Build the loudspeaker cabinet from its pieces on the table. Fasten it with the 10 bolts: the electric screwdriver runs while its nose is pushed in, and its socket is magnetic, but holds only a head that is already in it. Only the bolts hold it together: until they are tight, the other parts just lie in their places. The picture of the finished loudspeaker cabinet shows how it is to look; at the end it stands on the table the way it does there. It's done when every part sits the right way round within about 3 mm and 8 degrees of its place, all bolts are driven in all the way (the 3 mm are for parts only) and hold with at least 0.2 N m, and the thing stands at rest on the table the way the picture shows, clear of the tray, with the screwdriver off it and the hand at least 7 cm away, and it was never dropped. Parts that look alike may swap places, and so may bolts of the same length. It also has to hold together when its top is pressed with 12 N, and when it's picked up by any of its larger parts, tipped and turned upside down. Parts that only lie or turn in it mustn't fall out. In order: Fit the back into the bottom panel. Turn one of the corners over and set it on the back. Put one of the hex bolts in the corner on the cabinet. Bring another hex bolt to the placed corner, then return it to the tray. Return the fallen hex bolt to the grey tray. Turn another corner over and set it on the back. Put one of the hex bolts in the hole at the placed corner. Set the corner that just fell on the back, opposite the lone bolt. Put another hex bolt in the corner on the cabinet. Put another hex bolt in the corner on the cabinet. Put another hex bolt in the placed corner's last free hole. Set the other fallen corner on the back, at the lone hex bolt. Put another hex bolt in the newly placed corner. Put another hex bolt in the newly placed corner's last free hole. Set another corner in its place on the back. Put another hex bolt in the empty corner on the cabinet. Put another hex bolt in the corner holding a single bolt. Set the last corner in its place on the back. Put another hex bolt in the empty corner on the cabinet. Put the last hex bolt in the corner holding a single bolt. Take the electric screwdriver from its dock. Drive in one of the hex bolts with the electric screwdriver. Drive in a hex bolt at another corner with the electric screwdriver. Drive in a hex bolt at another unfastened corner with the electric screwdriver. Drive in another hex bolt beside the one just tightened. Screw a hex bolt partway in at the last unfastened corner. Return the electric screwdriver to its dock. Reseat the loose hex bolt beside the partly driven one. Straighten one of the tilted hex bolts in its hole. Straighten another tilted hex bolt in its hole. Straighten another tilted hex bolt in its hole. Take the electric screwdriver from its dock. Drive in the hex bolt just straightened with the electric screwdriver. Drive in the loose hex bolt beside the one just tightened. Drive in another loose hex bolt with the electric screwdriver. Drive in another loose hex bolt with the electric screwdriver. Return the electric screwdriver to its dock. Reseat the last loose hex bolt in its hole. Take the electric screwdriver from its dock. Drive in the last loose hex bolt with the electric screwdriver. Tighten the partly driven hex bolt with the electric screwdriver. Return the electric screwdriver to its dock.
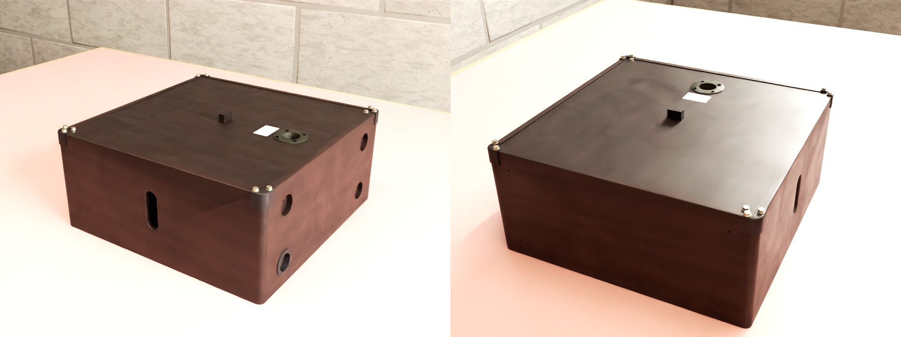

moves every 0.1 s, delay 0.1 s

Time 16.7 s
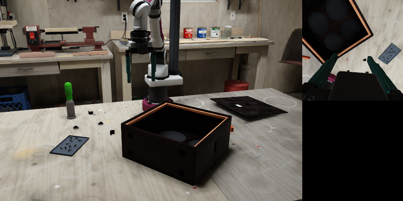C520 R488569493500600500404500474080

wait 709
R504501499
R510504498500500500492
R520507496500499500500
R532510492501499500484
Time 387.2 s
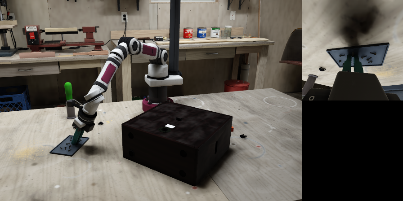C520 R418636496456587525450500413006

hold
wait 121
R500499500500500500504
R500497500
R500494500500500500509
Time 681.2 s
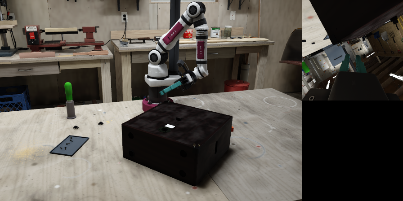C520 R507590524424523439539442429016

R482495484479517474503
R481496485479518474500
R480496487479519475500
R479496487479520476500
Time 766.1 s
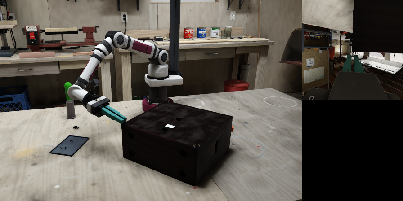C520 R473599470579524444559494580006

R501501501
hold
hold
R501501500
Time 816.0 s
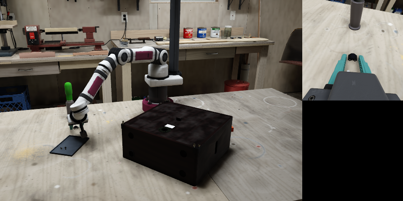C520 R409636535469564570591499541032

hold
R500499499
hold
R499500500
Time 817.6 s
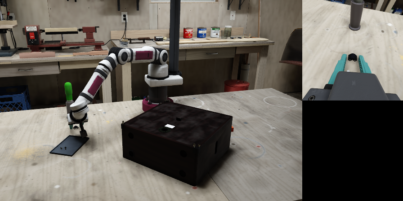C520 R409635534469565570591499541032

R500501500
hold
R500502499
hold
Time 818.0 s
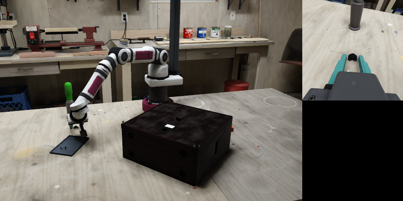C520 R409635534469565570591499541032

hold
hold
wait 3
R500498500
R500497500
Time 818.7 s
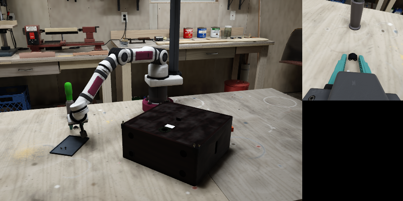C520 R409635534469565570591499541032

hold
hold
hold
R500501500
R500502500
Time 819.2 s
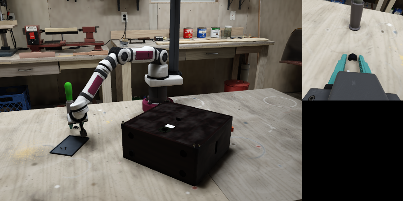C520 R409635534469565570591499541032

R501503500
hold
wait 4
R500500500500500500468
hold
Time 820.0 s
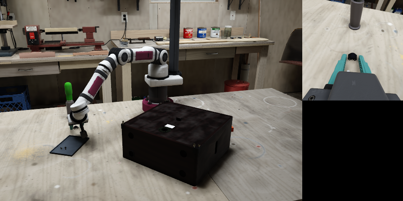C520 R409635534469565570591499541032

hold
hold
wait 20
R500497499
R500493499
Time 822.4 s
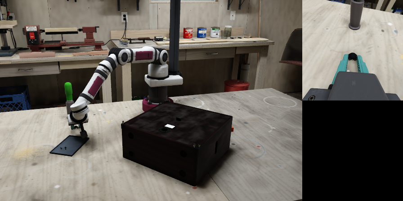C520 R409635534469565570591499541023

R499488499
R499483500
R501474498500498499500
R503466496501496497500
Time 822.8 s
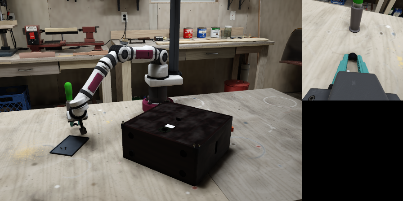C520 R409630534469565570591499541023

R507459490502494495500
R512455484502491493500
R517458478503485490500
R521464473505480488500
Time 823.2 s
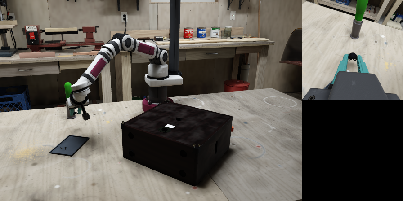C520 R412614529467566567586493550023

R525471468506477486500
R529477464507474484500
R535481460507472483500
R538484460508472483500
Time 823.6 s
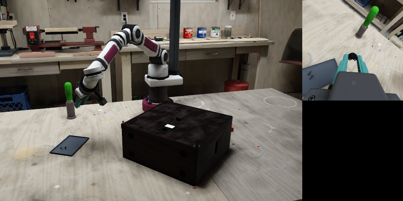C520 R422600515459569559561472575023

R540487460509470483500
R541489462509470484500
R543491465509470484500
R545492468510469485500
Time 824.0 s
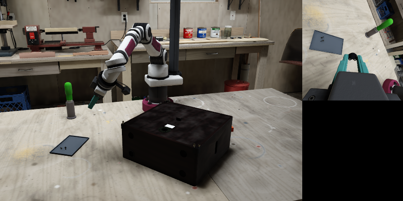C520 R439594498452573549515452587023

R547493471510469486500
R549493473510469486500
R550494477511468486500
R551496479512468487500
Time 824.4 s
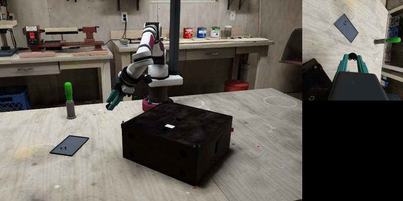C520 R460590486448577537465442574023

R551497480512468488500
R552499481512468489500
R553500484512468490500
R555501487512468490500
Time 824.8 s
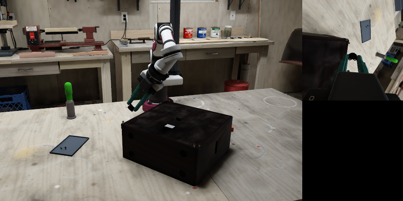C520 R482589477447581525428441536023

R557500490512468490500
R557499494512467491500
R556501496512467492500
R557503497512467492500
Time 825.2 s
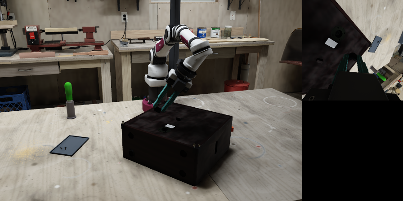C520 R506588473448584515415450487023

R556503502512468493500
R557503506513467494500
R558504508513467494500
R559506510512467494500
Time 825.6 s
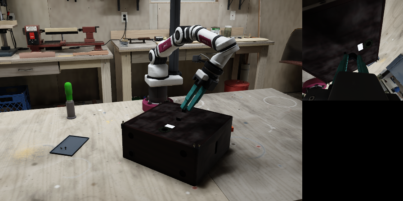C520 R531589474451587506429464439023

R557507514512467495500
R554507517512467496500
R553510520512467496500
R550513521511469496500
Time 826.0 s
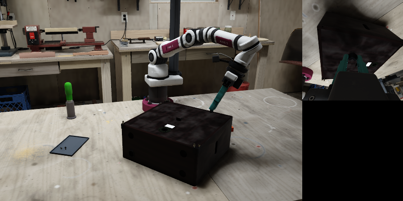C520 R555591480456590499467482407023

R544516521510472496500
R537518520508475497500
R527515514506483498500
R517511508504490499500
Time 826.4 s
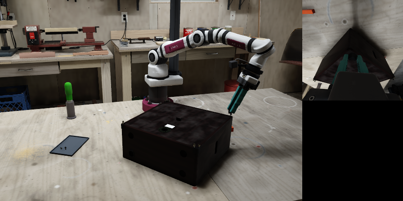C520 R574598489461592494508497400023

R507506503502495499500
R502503501
hold
hold
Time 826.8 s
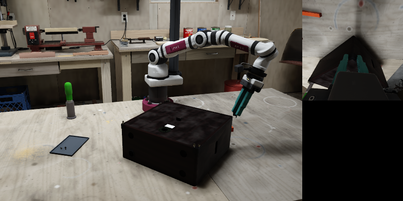C520 R578601491462592494518501402023

hold
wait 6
R499501500
R497502499
R495503499
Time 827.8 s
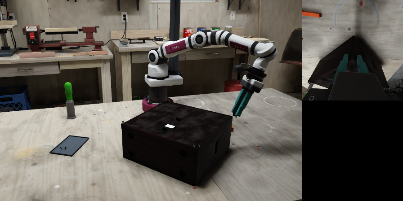C520 R578601491462592494517501401023

R494504499
R495504499
R495503499
R496502499
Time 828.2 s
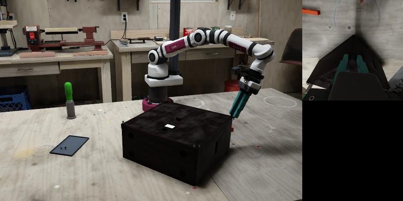C520 R576603491462592494517501402023

R498500500
R499499500
hold
hold
hold
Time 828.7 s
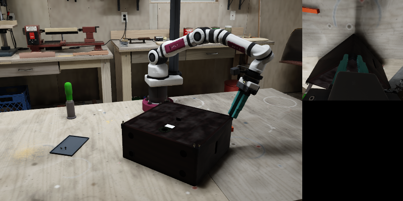C520 R575603491462592494517501402023

hold
hold
R499501500
R499502500
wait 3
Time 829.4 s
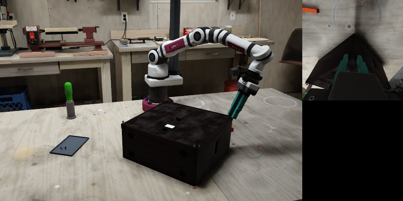C520 R574604491462592494517501402023

hold
R500500500499500500515
R500500500499500500508
R500500500500500500500
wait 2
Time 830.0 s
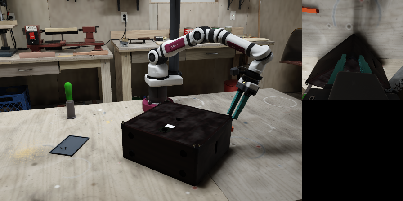C520 R574604491462592493517500402031

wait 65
R500498500
R500494500
R500489500
R499483500
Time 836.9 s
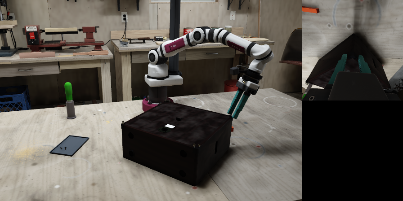C520 R574602491462592493517500402031

R495480496500503500500
R489480491499506499500
R480484486498511498500
R469489480496518497500
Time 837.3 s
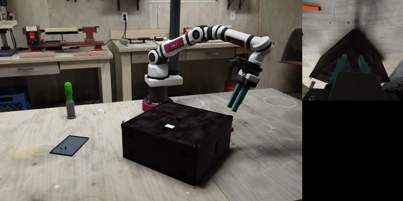C520 R572594489463593494513499401031

R461493475495522497500
R456494472495524497500
R453494473495525497500
R452495475495525497500
